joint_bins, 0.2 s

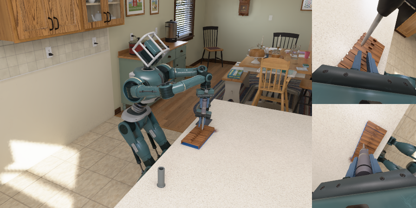R joints 103 17 -88 77 -79 99 115, 503 -50 272, 0 0 -100, -81 -59 0, 33. L joints 97 30 -125 98 -26 12 -57, 482 -18 99, 16 -78 -60, -93 -31 16, 16. Torso joints 344. Base. Camera 1035 -1651 985, -45 80 -39, 87 49 0

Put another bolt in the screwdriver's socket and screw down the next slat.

125 131 128 131 124 126 98 0 167 88 86 141 153 94 176 37 128 128 128 128
